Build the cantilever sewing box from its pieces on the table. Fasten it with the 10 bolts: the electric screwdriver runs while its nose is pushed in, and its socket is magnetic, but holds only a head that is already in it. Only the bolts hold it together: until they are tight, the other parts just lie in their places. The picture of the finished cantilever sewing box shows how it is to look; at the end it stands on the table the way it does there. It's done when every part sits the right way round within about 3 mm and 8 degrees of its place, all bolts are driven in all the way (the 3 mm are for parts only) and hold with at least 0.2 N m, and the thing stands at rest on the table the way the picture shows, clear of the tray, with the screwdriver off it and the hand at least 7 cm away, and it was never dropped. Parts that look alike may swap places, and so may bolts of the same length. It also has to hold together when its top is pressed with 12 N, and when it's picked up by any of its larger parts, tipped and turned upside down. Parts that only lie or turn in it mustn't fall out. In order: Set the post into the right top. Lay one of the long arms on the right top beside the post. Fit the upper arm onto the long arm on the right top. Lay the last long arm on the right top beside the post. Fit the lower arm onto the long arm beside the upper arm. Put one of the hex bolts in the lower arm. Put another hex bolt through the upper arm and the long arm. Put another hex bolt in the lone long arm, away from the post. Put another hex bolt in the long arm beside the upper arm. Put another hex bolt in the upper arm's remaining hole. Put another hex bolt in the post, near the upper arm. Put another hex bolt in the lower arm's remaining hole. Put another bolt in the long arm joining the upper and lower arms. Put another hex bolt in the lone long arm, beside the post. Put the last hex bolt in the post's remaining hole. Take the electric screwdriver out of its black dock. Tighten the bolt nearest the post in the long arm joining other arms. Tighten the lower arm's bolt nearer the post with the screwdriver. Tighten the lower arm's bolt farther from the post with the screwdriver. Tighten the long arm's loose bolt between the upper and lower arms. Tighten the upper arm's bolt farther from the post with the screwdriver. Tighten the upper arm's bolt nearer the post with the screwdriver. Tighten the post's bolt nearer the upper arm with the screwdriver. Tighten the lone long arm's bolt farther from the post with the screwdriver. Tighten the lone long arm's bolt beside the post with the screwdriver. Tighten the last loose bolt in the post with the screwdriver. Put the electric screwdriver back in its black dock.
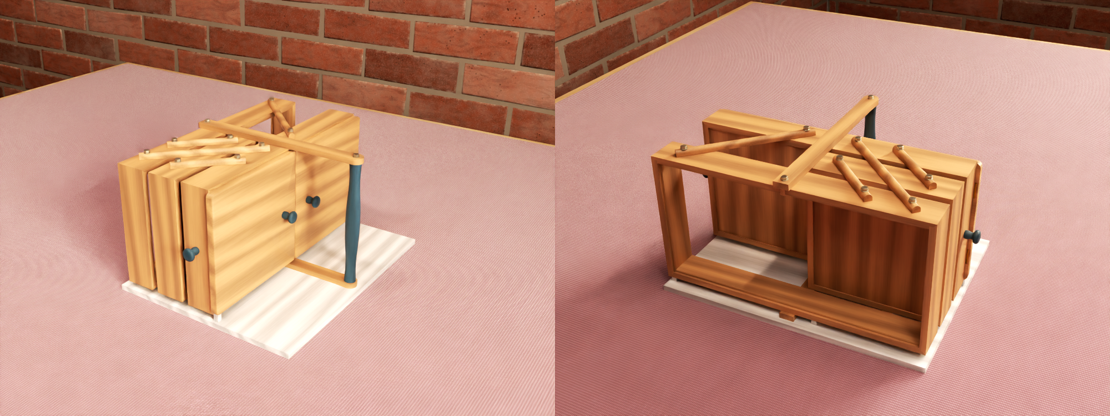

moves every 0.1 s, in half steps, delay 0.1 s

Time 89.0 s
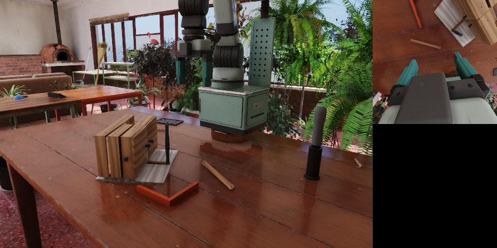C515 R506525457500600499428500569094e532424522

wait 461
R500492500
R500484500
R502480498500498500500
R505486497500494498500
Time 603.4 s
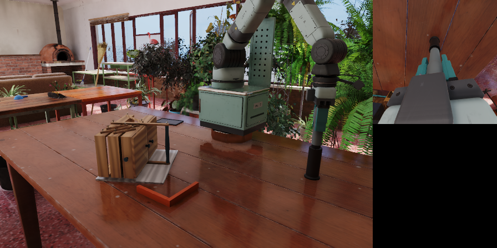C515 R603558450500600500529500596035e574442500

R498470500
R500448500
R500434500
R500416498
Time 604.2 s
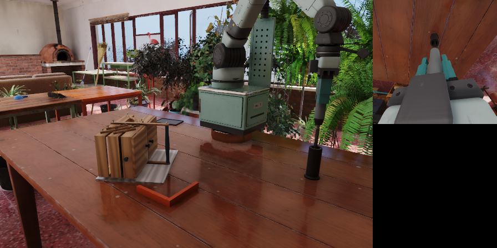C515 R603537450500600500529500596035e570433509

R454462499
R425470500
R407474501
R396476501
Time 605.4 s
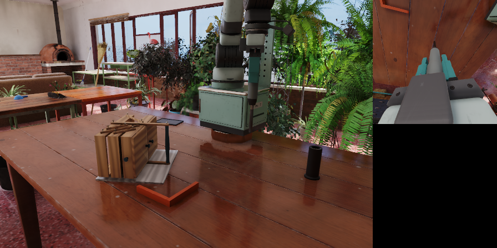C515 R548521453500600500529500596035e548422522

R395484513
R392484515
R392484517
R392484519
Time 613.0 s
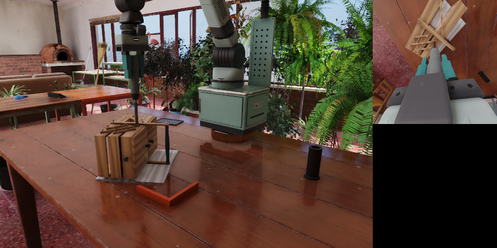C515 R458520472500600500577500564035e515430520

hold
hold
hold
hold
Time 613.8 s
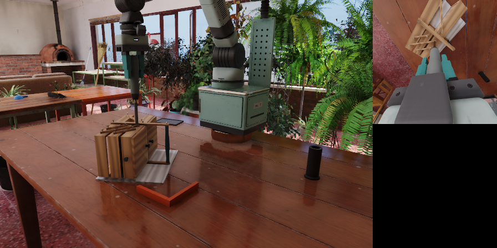C515 R458520472500600500577500564035e515430520

R500508502
hold
hold
R500506502
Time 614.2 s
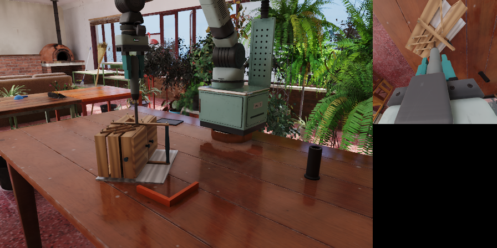C515 R457520472500600499577500564035e515430520

hold
hold
hold
hold
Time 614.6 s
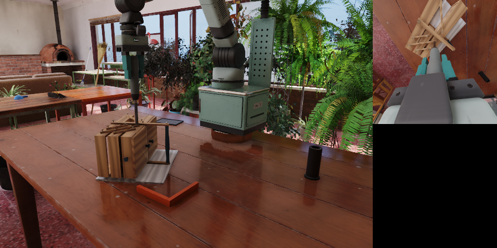C515 R457520472500600499577500564035e515430520

R500508502
hold
hold
hold
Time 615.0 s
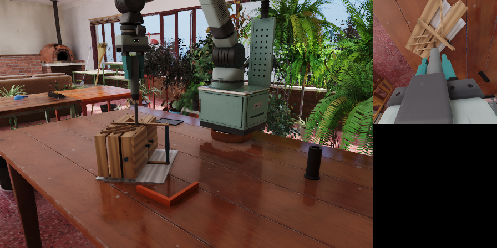C515 R457520472500600499577500564035e515430520

hold
R500506500
hold
hold
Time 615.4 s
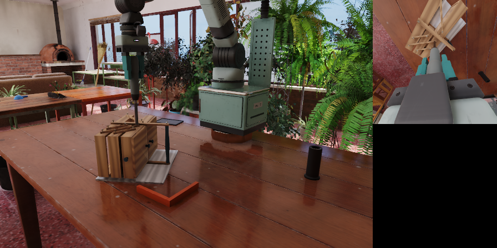C515 R457520472500600499577500564035e515430520

R500508502
hold
hold
hold
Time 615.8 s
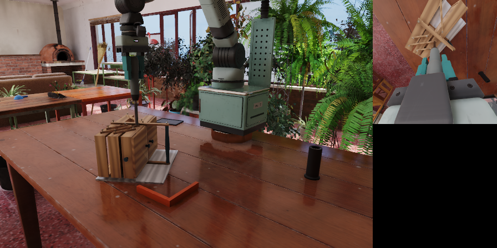C515 R457521472500600499577500564035e515430520

hold
hold
hold
hold
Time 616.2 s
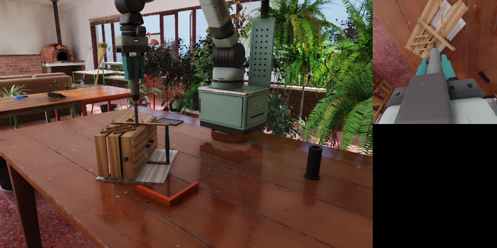C515 R457521472500600499576500565035e515430520

hold
hold
hold
hold
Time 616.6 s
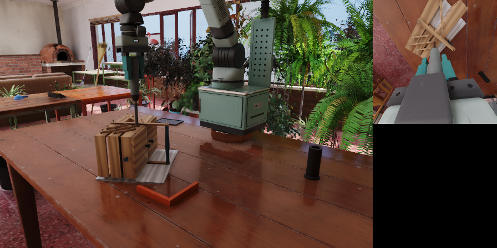C515 R457521472500600499577500564035e515430520

hold
hold
hold
hold
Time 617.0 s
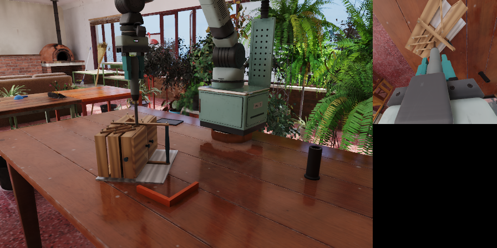C515 R457521472500600499577500564035e515430520

hold
hold
hold
hold
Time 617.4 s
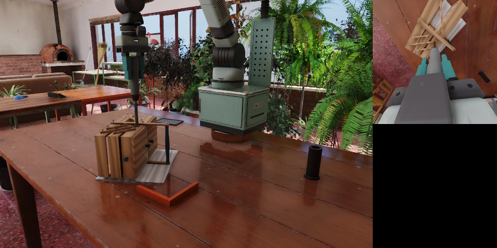C515 R457521472500600499577500564035e515430520

hold
hold
hold
hold
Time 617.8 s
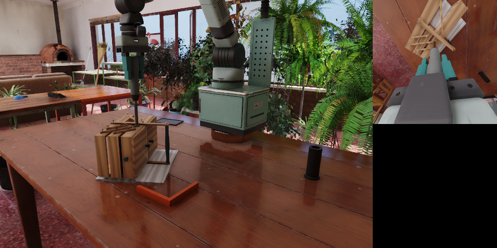C515 R457521472500600499577500564035e515430520

hold
hold
hold
hold
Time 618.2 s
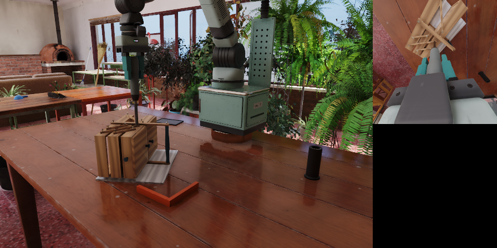C515 R457521472500600499577500564035e515430520

hold
hold
hold
hold
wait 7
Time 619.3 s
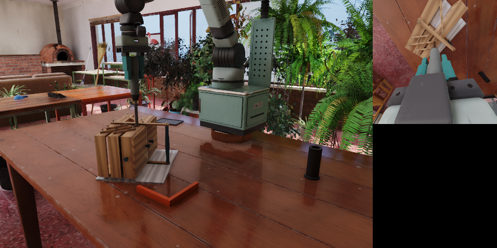C515 R457521472500600499577500564035e515430520

hold
hold
hold
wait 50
R500504500502496500500
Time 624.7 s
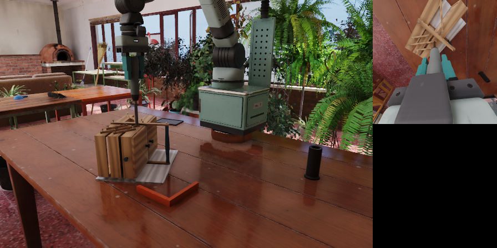C515 R457521472500600499577500564035e515430520

R500500500502490500500
R500494502502486500500
R500490502
R502486502
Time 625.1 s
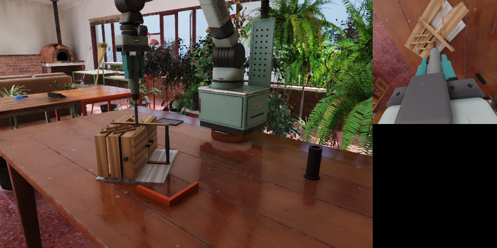C515 R457520472500600500572500569035e515430520

R500480502
R500482498
R499486494500504500500
R500488488500508500500
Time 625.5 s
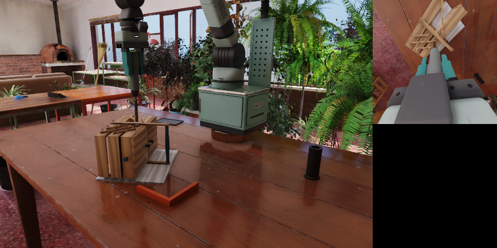C515 R458517472500600500572500569035e515430521

R499486484500510500500
R498488477500508500500
R495492467500506500500
R494500461
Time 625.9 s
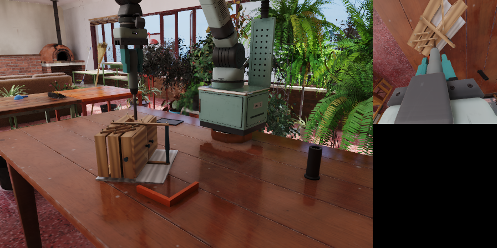C515 R457515468500600500576500564035e515431519

R496506463
R496508473
R498508486
R499506494
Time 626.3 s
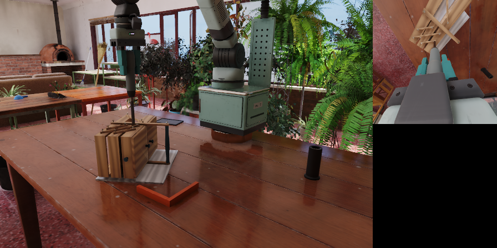C515 R456516461500600501577499564035e513434514

hold
hold
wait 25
R500500500
R500504502
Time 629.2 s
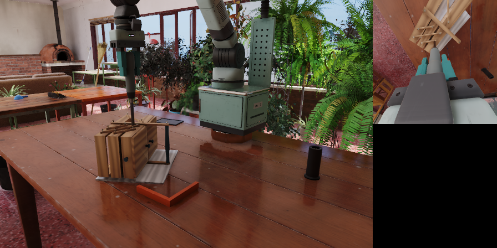C515 R456517461500600500577500564035e513435514

R500506502
R500506500
R500502500500490500500
R500500500500474500500
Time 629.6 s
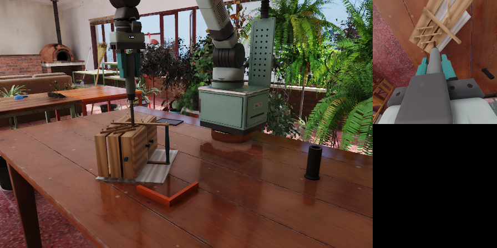C515 R456519461500600500577500564035e513435514

R500498500500462500500
R500498500500460500500
R500498502500460500500
R500498502500458500500
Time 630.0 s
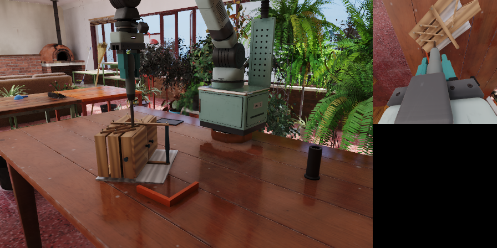C515 R456519461500600500558500581035e512435515

R500498500500458500500
R498498500500460500500
R498498500500470500500
R500500498500484500500
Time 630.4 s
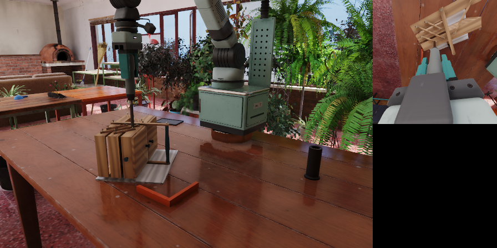C515 R456519461500600500532500595035e511435516

R500500500
hold
hold
hold
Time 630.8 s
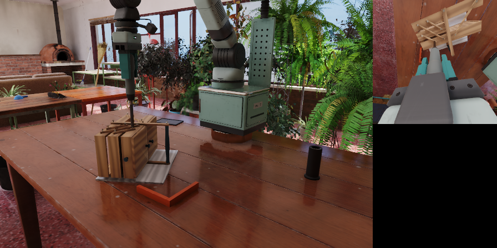C515 R456519461499600500529500596035e510435516

hold
R500500500
R500500498
R502502498
hold
R500504500
R500506500
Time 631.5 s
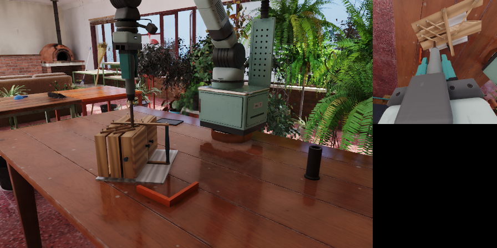C515 R456519461499600501529500596035e511435516

hold
R500506500
R500508500
hold
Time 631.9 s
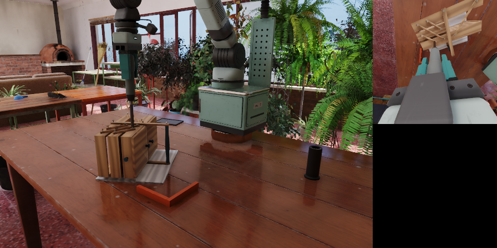C515 R456519461499600501529500596035e510435516

hold
R500508500
hold
hold
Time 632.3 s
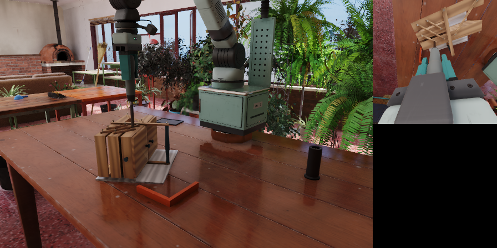C515 R456519461500600501529500596035e510435516

hold
R500508500
hold
hold
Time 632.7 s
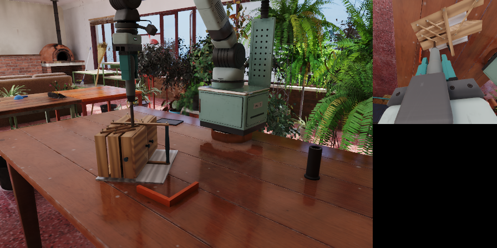C515 R456520461500600501529500596035e510435516

hold
hold
hold
hold
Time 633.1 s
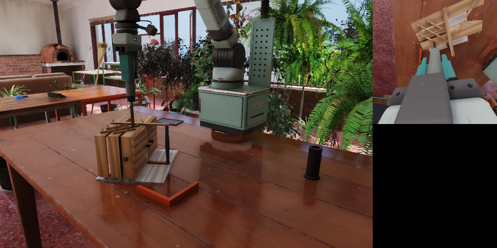C515 R456520461500600501529500596035e510435516

hold
hold
hold
R502508502
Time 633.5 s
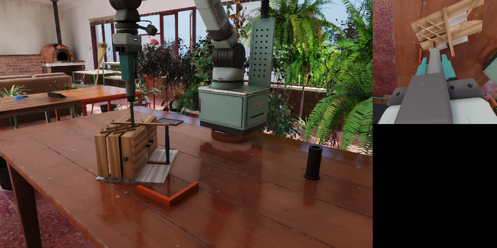C515 R456520461500600501529499596035e510435516

hold
hold
hold
hold
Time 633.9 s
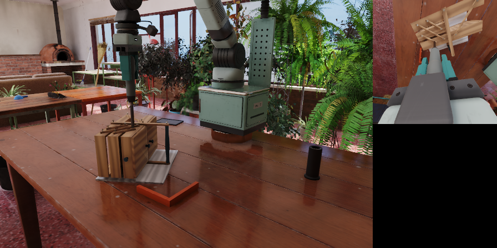C515 R456520461499600500529500596035e511435516

R500508500
hold
hold
hold
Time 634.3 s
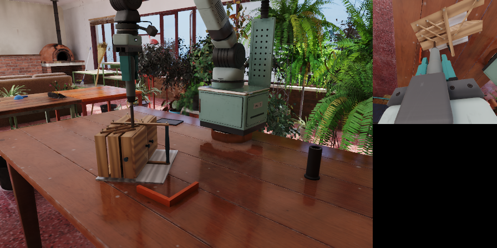C515 R456520461499600500529500596035e510435516

hold
R500508502
hold
hold
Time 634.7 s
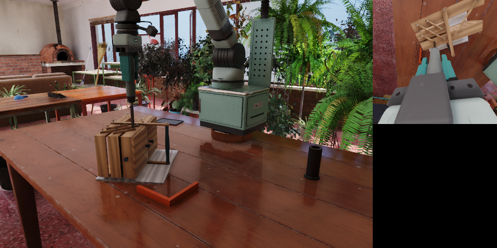C515 R456520461499600500529500596035e510435516

hold
hold
hold
hold
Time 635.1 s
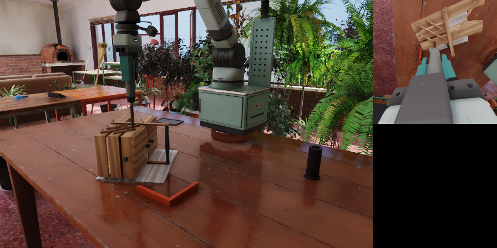C515 R456521461499600500529500596035e510435516

hold
hold
R500508500
hold
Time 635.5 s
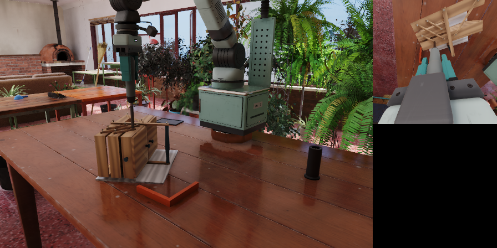C515 R456521461499600500529500596035e510435516

hold
hold
hold
hold
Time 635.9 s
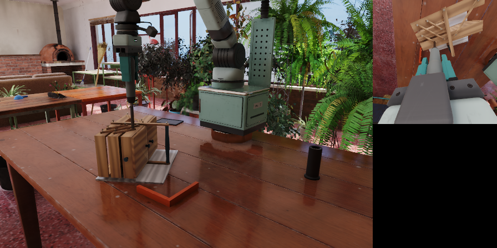C515 R456521461499600500529500596035e510435516

hold
hold
R500508502
hold
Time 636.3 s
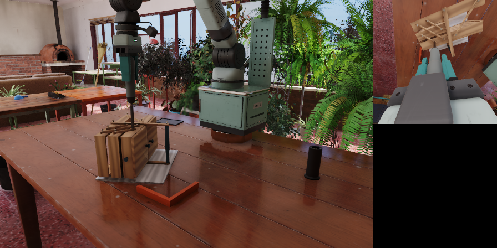C515 R456521461499600500528500596035e510435516

hold
hold
hold
hold
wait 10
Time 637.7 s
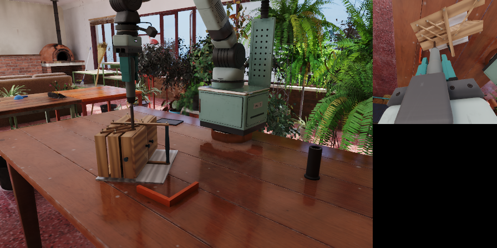C515 R456521461499600500529500596035e510435516

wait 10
R502504500500496500500
R502498500500490500500
R500494500500486500500
R500492502
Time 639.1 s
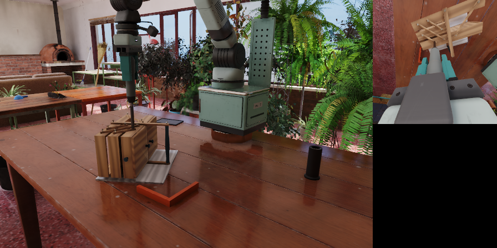C515 R456520461499600500525500597035e510435516

R500488500
R500480500
R496478497502502498500
R491482494500504500500
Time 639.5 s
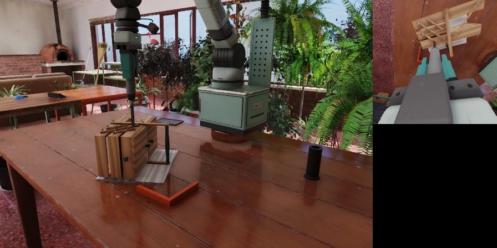C515 R456518461499600500522500598035e510435517

R485484490500508500500
R480484487500510500500
R471488481500508500500
R460494473
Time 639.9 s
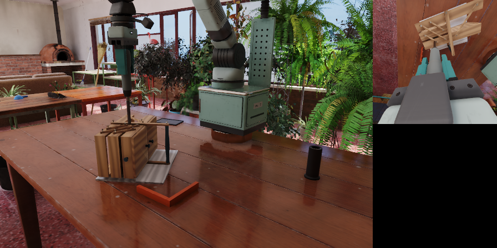C515 R453515459500600501527499596035e509436515

R456500471500502500500
R462506474
R473508481
R484510489
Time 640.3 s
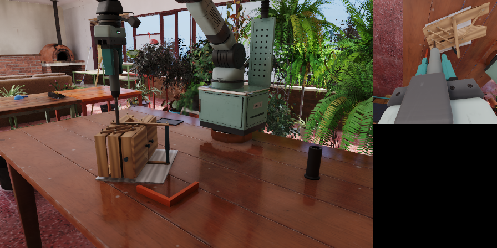C515 R445516453500600501529499596035e503444510

R492508497
R498504500
hold
hold
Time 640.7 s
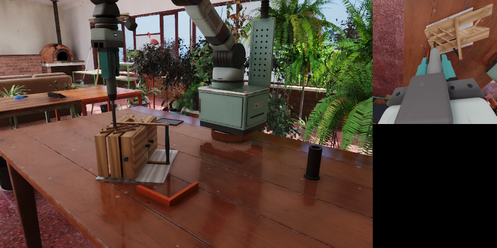C515 R444517453500600501529499596035e501447509

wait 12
R500500500
R500502500
R500504500
R500506500
R500504500500508500500
R500502500500524500500
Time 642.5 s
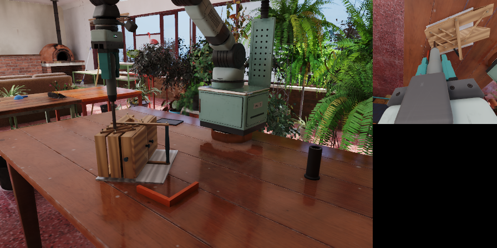C515 R444518453500600501529500596035e501447509

R500500500500536500500
R500500498500542500500
R500500498500542500500
R503500496500540500500
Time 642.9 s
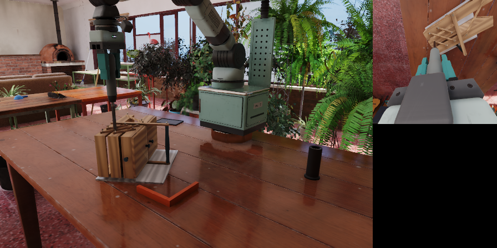C515 R443518453500600500549500587035e502448508

R503500496500540500500
R501500496500542500500
R501500496498534500500
hold
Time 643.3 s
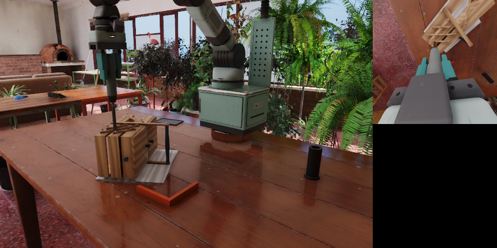C515 R444518452500600501572499569035e503448506

hold
hold
hold
hold
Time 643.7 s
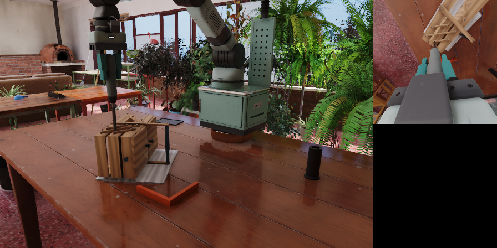C515 R444519452500600501577499564035e503448506

R500498500
R500500500
R502500500
hold
